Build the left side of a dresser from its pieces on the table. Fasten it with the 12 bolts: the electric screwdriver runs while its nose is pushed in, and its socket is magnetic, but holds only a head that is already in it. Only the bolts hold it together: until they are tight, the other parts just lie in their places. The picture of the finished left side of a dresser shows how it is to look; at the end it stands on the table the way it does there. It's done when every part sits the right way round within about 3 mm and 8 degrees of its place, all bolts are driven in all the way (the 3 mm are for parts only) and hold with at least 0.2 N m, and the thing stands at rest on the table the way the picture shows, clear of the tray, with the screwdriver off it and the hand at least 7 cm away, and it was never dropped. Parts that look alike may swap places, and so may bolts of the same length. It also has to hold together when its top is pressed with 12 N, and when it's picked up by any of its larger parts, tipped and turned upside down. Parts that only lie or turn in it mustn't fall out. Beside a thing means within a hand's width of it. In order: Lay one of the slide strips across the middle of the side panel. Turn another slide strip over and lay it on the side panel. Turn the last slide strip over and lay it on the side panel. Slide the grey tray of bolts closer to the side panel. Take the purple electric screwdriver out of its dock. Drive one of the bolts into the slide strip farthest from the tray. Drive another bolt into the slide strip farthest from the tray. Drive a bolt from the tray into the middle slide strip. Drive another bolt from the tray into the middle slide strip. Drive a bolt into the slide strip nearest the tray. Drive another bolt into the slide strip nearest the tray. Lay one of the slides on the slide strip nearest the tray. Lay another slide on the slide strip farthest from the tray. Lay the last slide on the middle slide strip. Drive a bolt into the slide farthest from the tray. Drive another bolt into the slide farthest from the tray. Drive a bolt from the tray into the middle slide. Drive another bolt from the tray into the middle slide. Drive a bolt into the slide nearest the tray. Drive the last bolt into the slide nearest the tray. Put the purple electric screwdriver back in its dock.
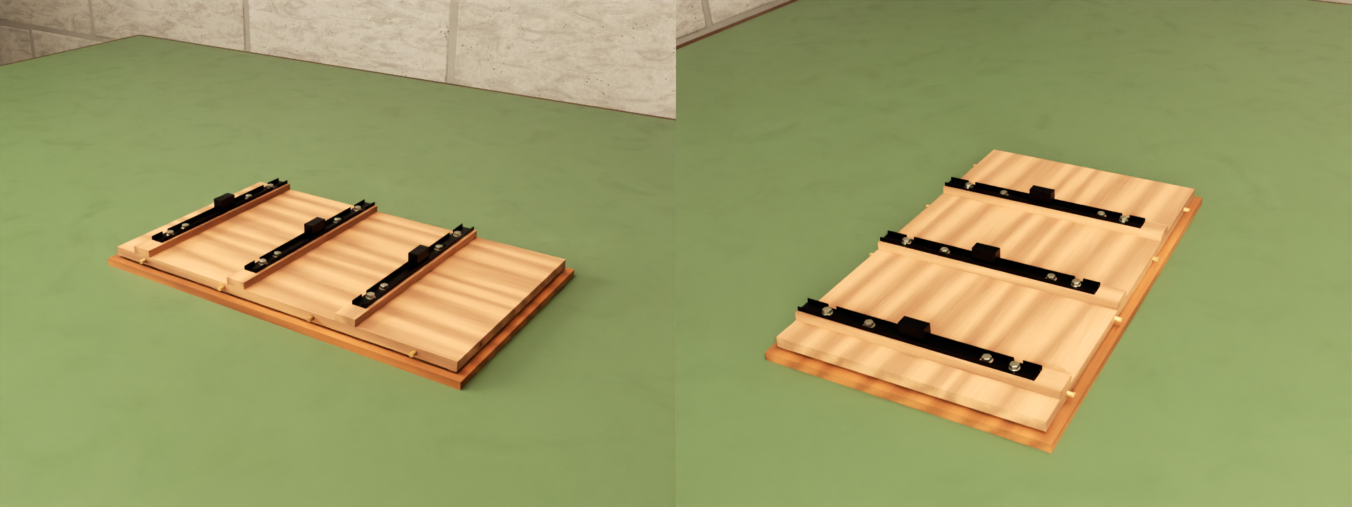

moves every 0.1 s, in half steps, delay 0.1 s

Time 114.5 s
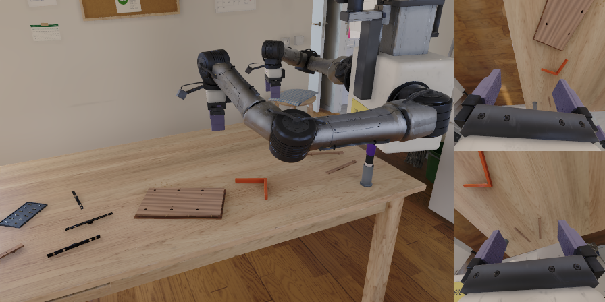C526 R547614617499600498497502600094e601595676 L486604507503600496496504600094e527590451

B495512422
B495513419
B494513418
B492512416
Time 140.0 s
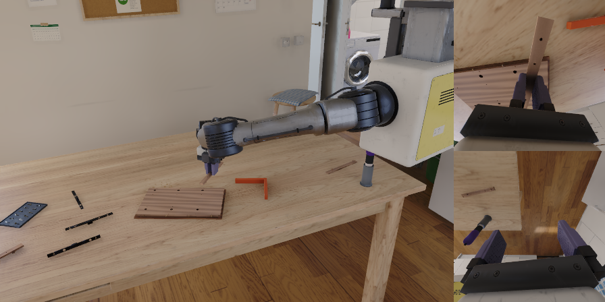C526 R677614619498600500585501552094e752595605 L467676551495600499594504465015e490603476

L411498448499476502500
L411498448499476502500
L416498452500478500500e498494499
Re500500500 L423504455500482500500
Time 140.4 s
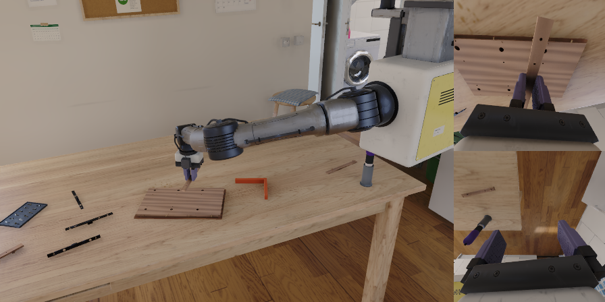C526 R677614619498600500585501552094e752595605 L448675540496600498598504482015e490603474

L439516465500484503500
L458532475500488503500
L479544488
L490540497
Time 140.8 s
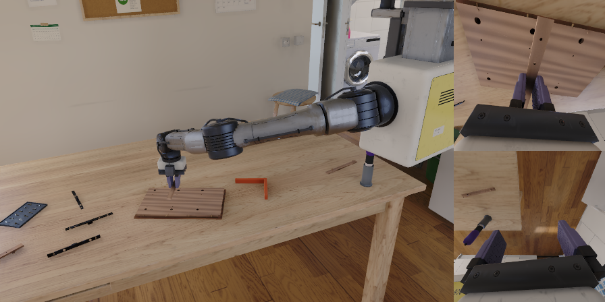C526 R677614619498600500585501552094e752595605 L436680533495600498600505492015e490606477

L496528502500500500500
L498518499
hold
hold
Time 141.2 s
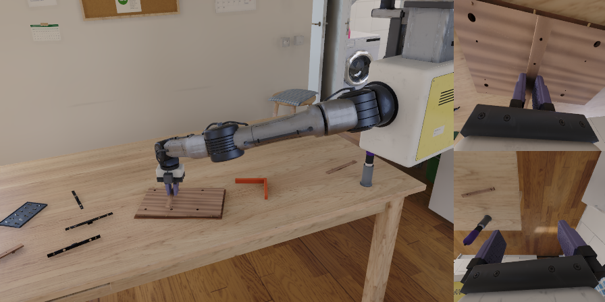C526 R677614619498600500585501552094e752595605 L436686532495600498600504492015e491608479

hold
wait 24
L500502500
L501504498
L502506501
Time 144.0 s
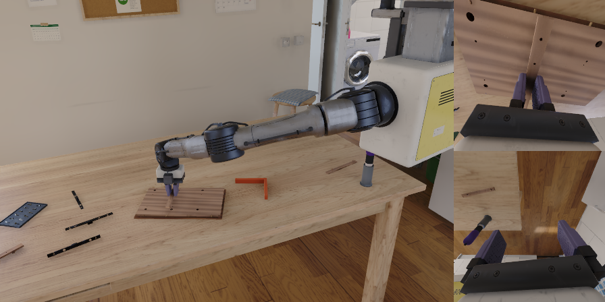C526 R677614619498600500585501552094e752595605 L436686532495600498600504492015e491608479

L502510501
L500510503
L500510503
L500508503500498500500
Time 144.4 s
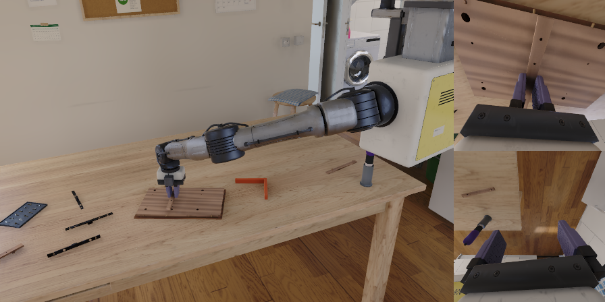C526 R677614619498600500586501552094e752595605 L436688533495600498600504492015e491609480

L500508503
L500510503
L502510501
L500510500
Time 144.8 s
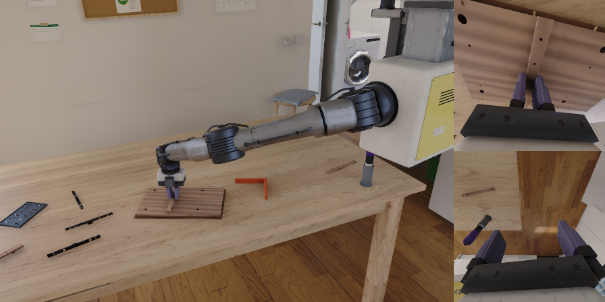C526 R677614619498600500585501552094e752595605 L436690533495600498600504493015e491610481

L500508500
L500506500
L502504501
L502504501
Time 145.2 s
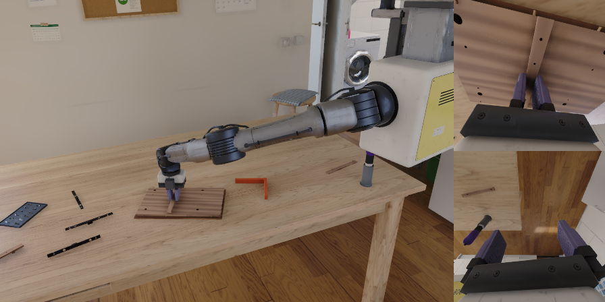C526 R677614619498600500585501552094e752595605 L436691533495600497600504493015e491611482

L502506501
L501508498
L500500500500500500500
L500500500497500500500
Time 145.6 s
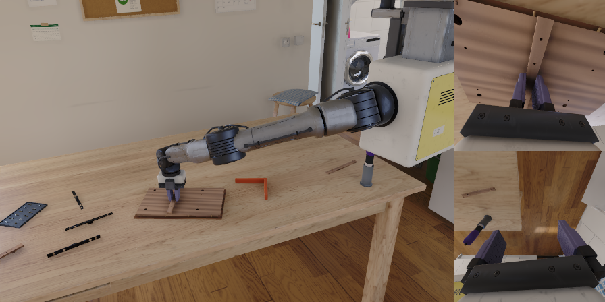C526 R677614619498600500585501552094e752595605 L436692533495600499600505493015e491611481

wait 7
L501502498
hold
L501504498
hold
L504504498
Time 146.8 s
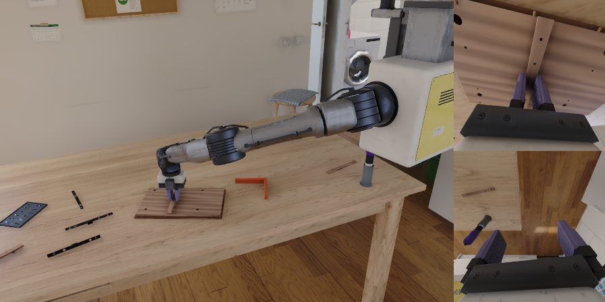C526 R677614619498600500585501552094e752595605 L436692534495600499600505493015e491611481

hold
L503504500498502499500
L500502503
L500500503498500499500
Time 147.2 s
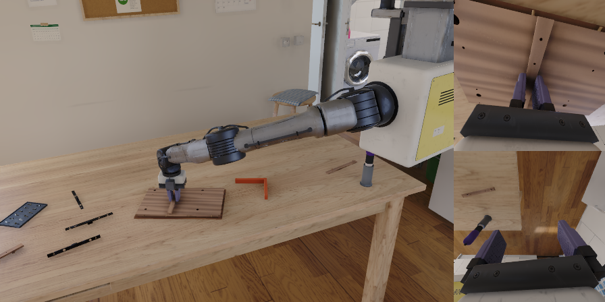C526 R677614619498600500585501552094e752595605 L436692533496600498600504493015e492612482

L499498502
L500498500500498500500
hold
L501500498500502500500
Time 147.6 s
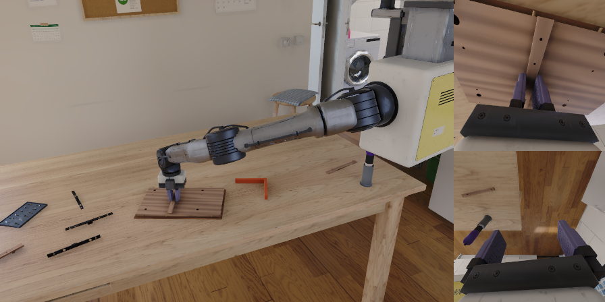C526 R677614619498600500585501552094e752595605 L436692533496600497600504494015e492611482

L501502498
L500502500500500500500
hold
hold
hold
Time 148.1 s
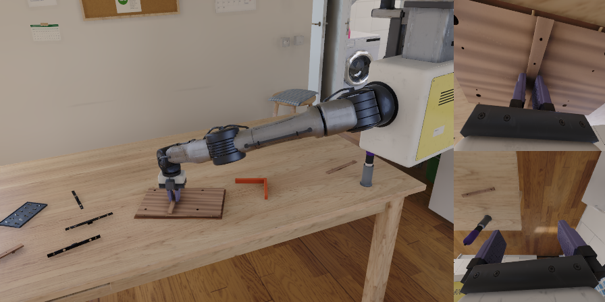C526 R677614619498600500585501552094e752595605 L436692533496600497600504493015e492612482

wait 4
L500502500
L500504500
L500506500
L500506500
L500506500
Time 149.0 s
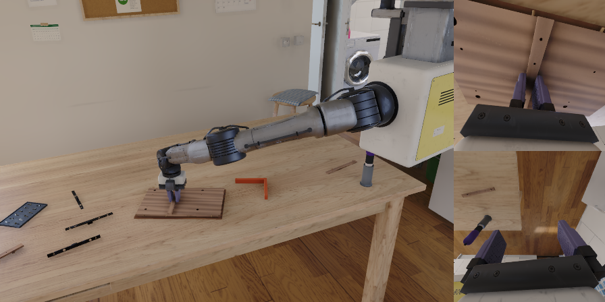C526 R677614619498600500585501552094e752595605 L436693533496600497600504493015e492612482

L500508500
L500508500
L500500500
hold
hold
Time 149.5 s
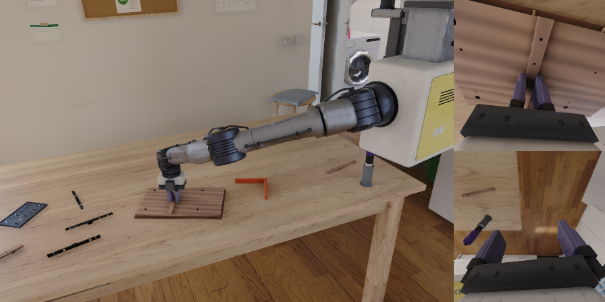C526 R677614619498600500585501552094e752595605 L436693533496600497600504493015e492612483

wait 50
L501500498
L503500500
L507500498500496500500
L514500495500490500500
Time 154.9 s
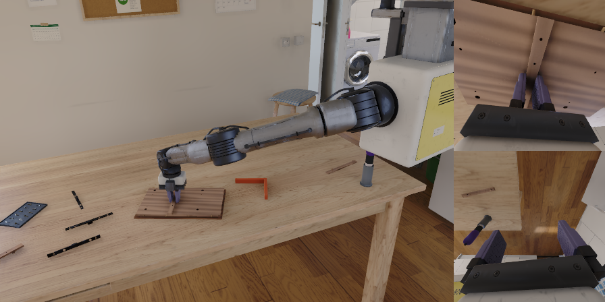C526 R677614619498600500585501552094e752595605 L436693533495600497600505493015e492612482

L522502492500482500500
L530502488500474497500
L534502483500468497500
L535502481500466500500
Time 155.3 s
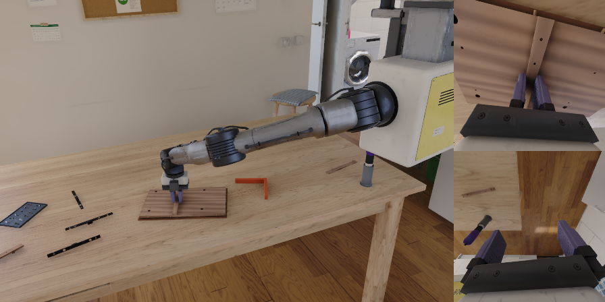C526 R677614619498600500585501552094e752595605 L441693531496600497600504507015e491610475

L536502483500466500500
L537504485501466498500
L537502485501466498500
L538502484501464498500
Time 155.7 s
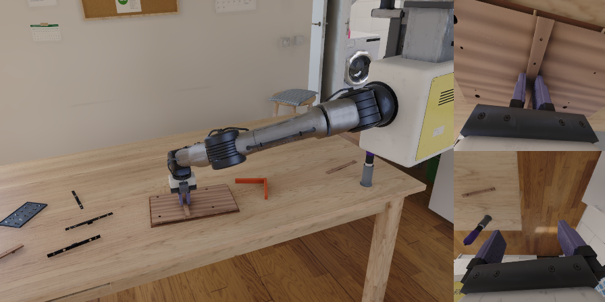C526 R677614619498600500585501552094e752595605 L449693527496600496595505530015e492608468

L539502482501466498500
L536502483500466500500
L538502484500464500500
L539502482501464498500
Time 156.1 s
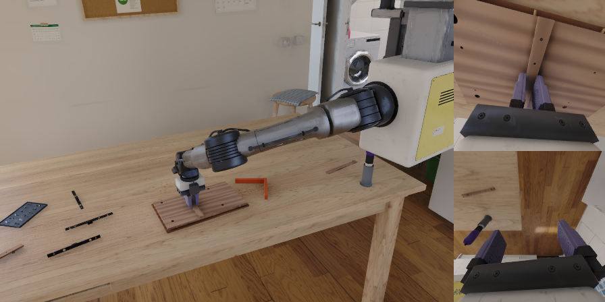C526 R677614619498600500586501552094e752595605 L457693523497600495585505552015e492606461

L538500481501466498500
L538500484501464498500
L538500484500464500500
L536500483500466500500
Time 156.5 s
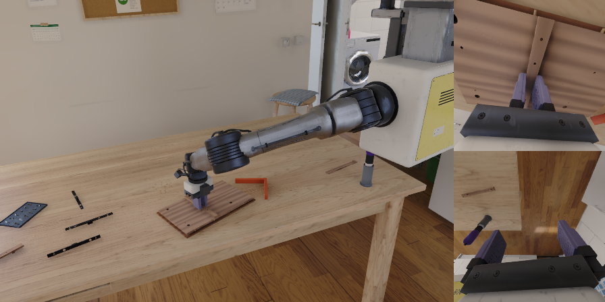C526 R677614619498600500585501552094e752595605 L466693520499600495570504571015e493604456

L536502483501466498500
L537502485501466498500
L537504485500464500500
L538502484500464500500
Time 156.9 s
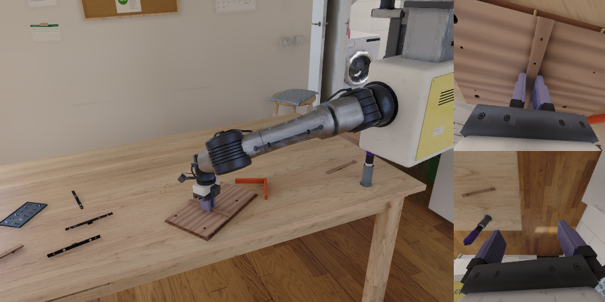C526 R677614619498600500585501552094e752595605 L474693516500600496551504586015e494603451

L536504483501462498500
L536504483500462497500
L535504481498464499500
L539506479498460499500
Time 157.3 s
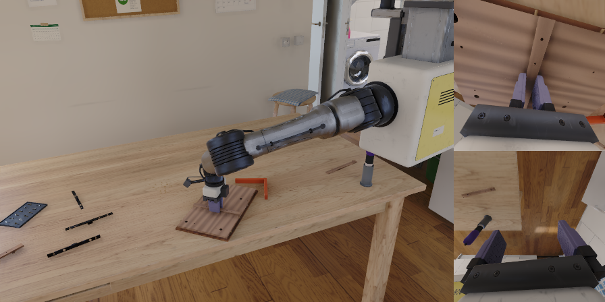C526 R677614619498600500586501552094e752595605 L481693513501600497530503595016e496601447

L536504480498462499500
L539504479498462499500
L539504479500462497500
L537504478500464497500
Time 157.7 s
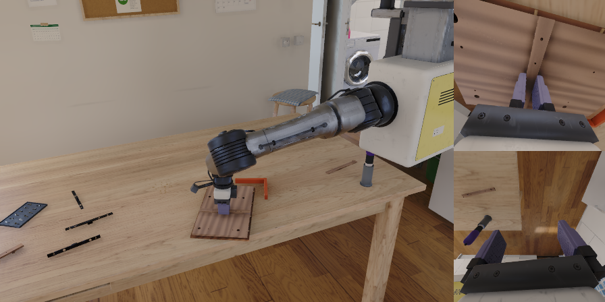C526 R677614619498600500585501552094e752595605 L490693510502600497505503600015e497599443

L534502479498464499500
L536500480498464499500
L536500483501466498500
L535500484501466498500
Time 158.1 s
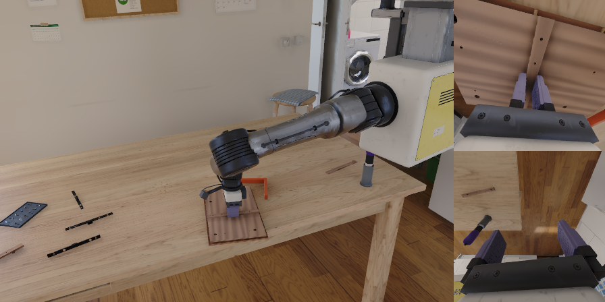C526 R677614619498600500585501552094e752595605 L498693506503600497480503598015e498597440

L536500483498466499500
L536500483498466499500
L534500483501468498500
L528502484501472498500
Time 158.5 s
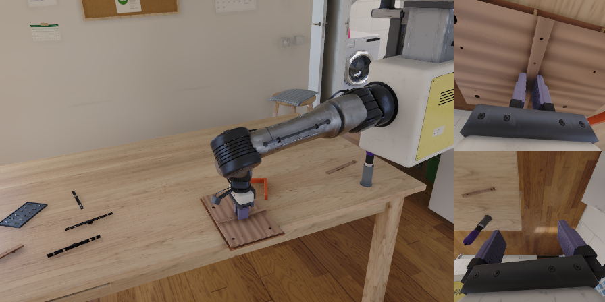C526 R677614619498600500586501552094e752595605 L505693503504600498457503590015e499596438

L521502489500480497500
L515502494498486499500
L510502497
hold
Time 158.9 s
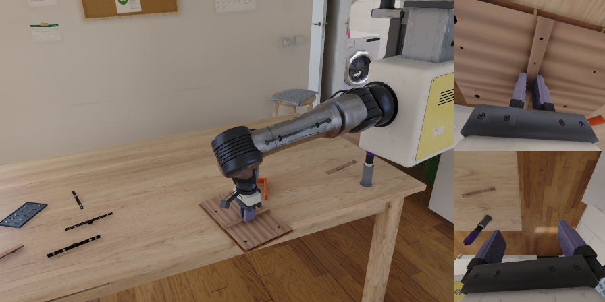C526 R677614619498600500585501552094e752595605 L509693501504600498446503584015e499596437

hold
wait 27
L503502500500498500515
L503502500500498500512
hold
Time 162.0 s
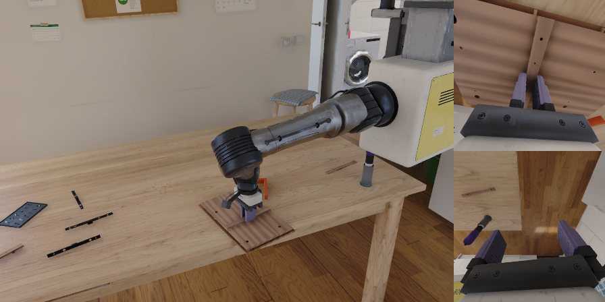C526 R677614619498600500585501552094e752595605 L509693501504600499446503584015e499596437

hold
hold
hold
R500502500
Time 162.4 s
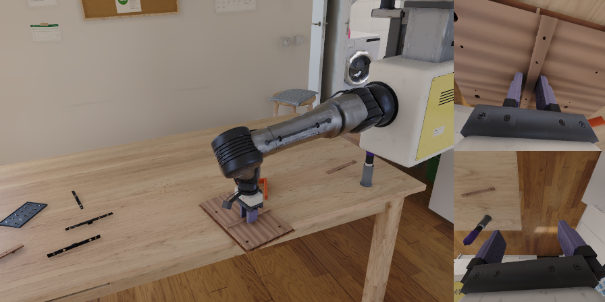C526 R677614619498600500585501552094e752595605 L510693501504600499445503584027e499596437

R502508501500502500500 L500494500
R502520504499504502500 L500486500
R504540508499506502500 L498474499
R505558514499506502500 L498464499500502500523
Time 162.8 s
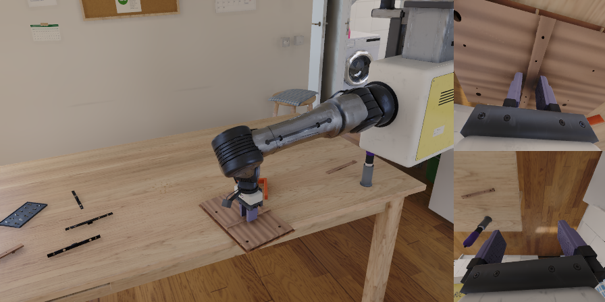C526 R677619620497600500587502549094e754593602 L510690501504600499445503584027e500594436

R508570516500504500500 L498460493498504503500
R509576517 L496462489494510508500
R509570515501498498500 L491474485492516514500
R507560511501494498500 L488486480489520517500
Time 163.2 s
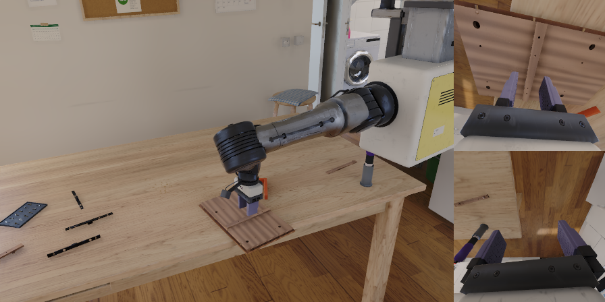C526 R679634623498600500587502548094e756591600 L509683499498600495451503587050e501590433

R504544508502494501500 L485494473487524520500
R501528506502494501500 L485498471486526522500
R500512503 L485500471484528523500
L485498471484528523500
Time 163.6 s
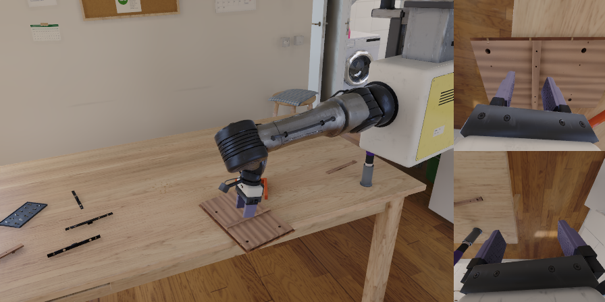C526 R679641624498600500585502552094e756591600 L505682492480597487468506595050e502589432

L488498470484526523500
L488498470484526523500
L491498473484528523500
L492498474486528522500
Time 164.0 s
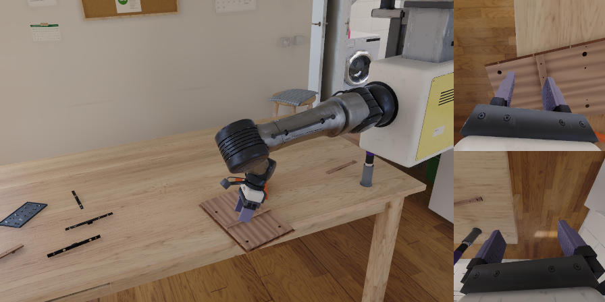C526 R679641624498600500585502552094e756591599 L501682486461590482486514598050e502589431

L497498475486526522500
L497496475484526523500
L498496476484528523500
L498498476484528523500
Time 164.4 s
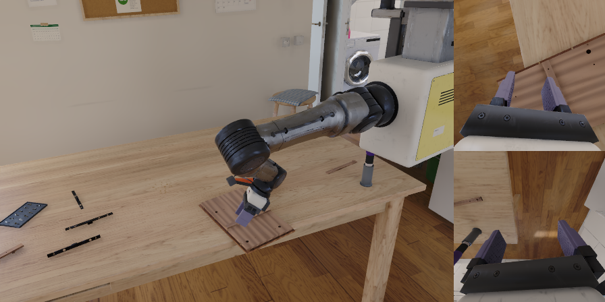C526 R679641624498600500585502552094e756591599 L500681480443580482503524597050e502590431

L498498476484526523500
L500498474484526523500
L501498476484528523500
L504498475486528522500
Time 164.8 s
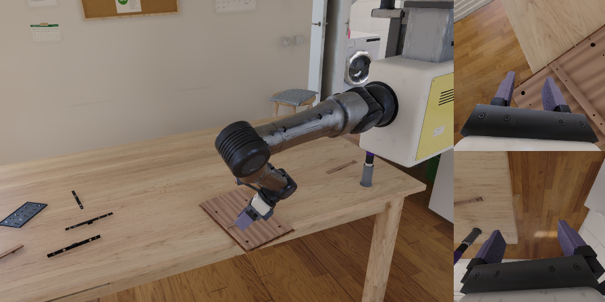C526 R679641624498600500585502552094e756591599 L499680474427567487517536592050e502591431

L508498476486526522500
L510496477484526523500
L513494480484526523500
L514492478484528523500
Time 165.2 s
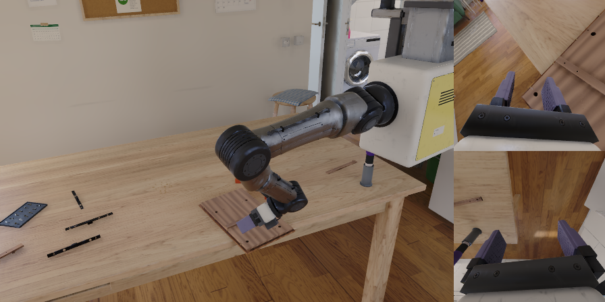C526 R679641624498600500585502552094e756591599 L501679470415552497528550582050e503594431

L514494478486528522500
L513496480486526522500
L515496481484526523500
L516496482486528525500
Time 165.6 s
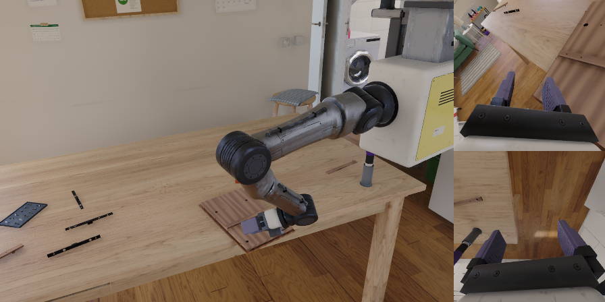C526 R679641624498600500585502552094e756591599 L503677466408538510534564569050e503597431

L519496485486528525500
L524498486484526523500
L525498487486526522500e499526507
L525496487486526522500
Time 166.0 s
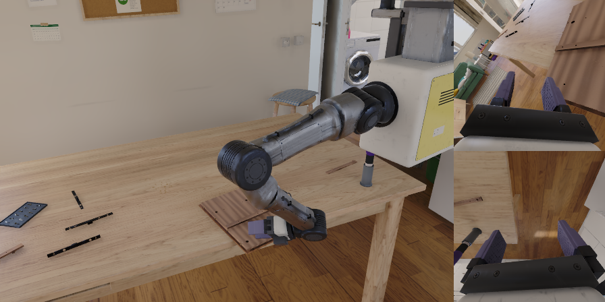C526 R679641624498600500585502552094e756591599 L508676463406523526534576555050e503602432

L523496490487524520500
L520498488488520519500e508514493
L519498489489520517500
L521500489488518516500e515508481
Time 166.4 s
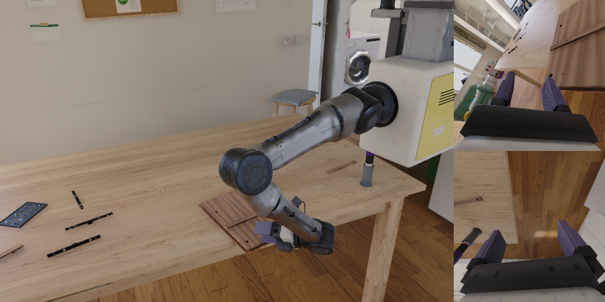C526 R680641624498600500585502552094e756591599 L512674461409513540531586542050e504605431

L522500492491518515500
L527498488489520517500e516510477
L532498492487524520500
L535496494486526522500e514508483
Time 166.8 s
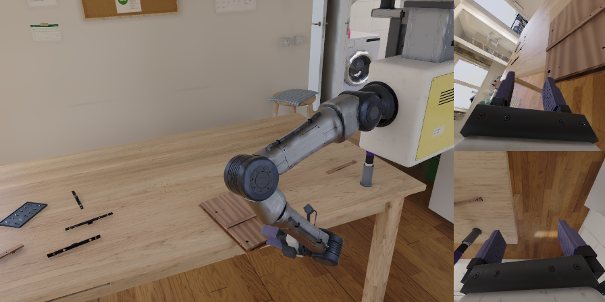C526 R679641624498600500585502552094e756592599 L518674459415506552525592530050e507608427

L536496495484528523500
L538500494484528523500
L538498494486528522500
L538498494486528522500
